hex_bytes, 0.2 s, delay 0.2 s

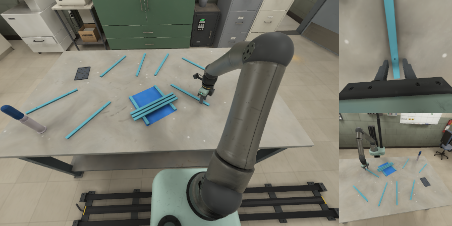R 216 651 561, 0 100 0, 63 0 78, 34. Base. Camera 671, 0 82 57, 100 0 0

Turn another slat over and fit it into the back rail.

9307F982B800800800AFF800800800
